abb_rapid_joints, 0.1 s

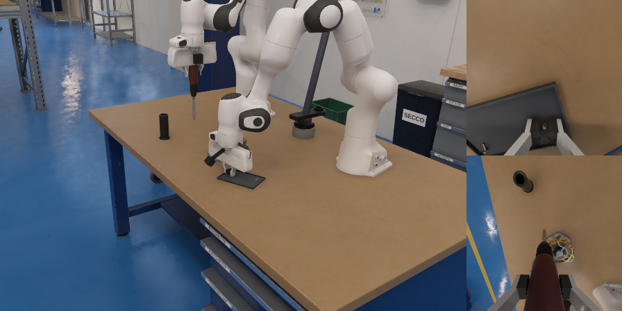R joints 2 -13 24 136 6 57 -68, 479 -150 310, 0 0 -100, -100 0 0, 35. L joints 15 28 6 137 -12 15 -141, 512 169 19, 1 0 -100, 13 -99 0, 9. Camera 1313 1358 713, -52 -76 -40, -83 56 2
T_ROB_R: MoveAbsJ [1.7,-13.3,24.1,135.6,6.4,56.6,-68.3], vmax, fine, tool0;
T_ROB_R: g_MoveTo 35.0;
T_ROB_L: MoveAbsJ [15.4,28.2,5.7,136.6,-11.6,15.3,-141.1], vmax, fine, tool0;
T_ROB_L: g_MoveTo 9.1;

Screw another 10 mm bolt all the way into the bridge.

T_ROB_R: MoveAbsJ [1.7,-13.4,24.1,135.5,6.4,56.8,-68.5], vmax, fine, tool0;
T_ROB_R: g_MoveTo 25.4;
T_ROB_L: MoveAbsJ [15.6,28.5,5.5,136.5,-11.8,15.0,-140.9], vmax, fine, tool0;
T_ROB_L: g_MoveTo 9.5;
